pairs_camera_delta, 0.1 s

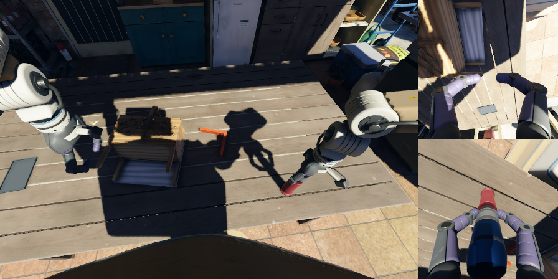R 303 128 591, -2 55 83, -87 41 -29, 29, tips 0 -25 146, 0 21 146. L -314 49 478, 0 57 82, -7 82 -57, 25, tips 0 21 130, 0 -21 131. Base. Head 0 55. Camera 682, 0 -57 -82

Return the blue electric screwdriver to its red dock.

R: position x=+0 y=+0 z=+0 rotation rx=+0.1 ry=+0.1 rz=-0.1 grip=+3 thumb thumb_x=+0 thumb_y=-1 thumb_z=+0 index index_x=+0 index_y=+3 index_z=+0 | L: position x=+0 y=+0 z=+0 grip=+1 thumb thumb_x=+0 thumb_y=-1 thumb_z=+0 index index_x=+0 index_y=+0 index_z=+0 | base forward=+0 left=+0 turn_left=+0.0
